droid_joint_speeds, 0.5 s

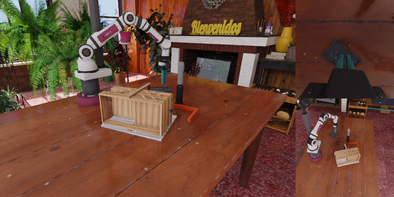R joints -67 50 79 -17 62 55, 189 440 64, -1 -3 -100, -8 -100 3, 10. Camera 954 -446 395, -67 65 -36, 69 72 -1

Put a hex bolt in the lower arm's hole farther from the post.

[-0.05, 0.04, -0.09, -0.03, 0.11, 1.25, 0.88]
